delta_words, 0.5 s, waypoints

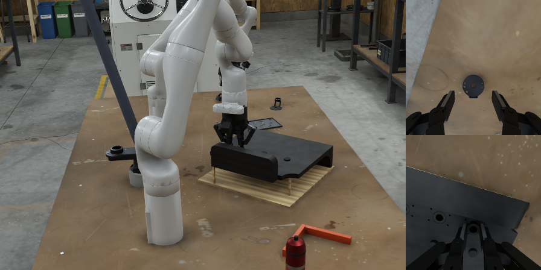R 70 705 1581, 0 100 0, -94 0 34, 22. L 79 748 2369, -27 94 -21, 63 0 -77, 66. Camera 814, -2 38 92, 100 4 0

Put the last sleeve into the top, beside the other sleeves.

R down 3 tipaway 0 open 15
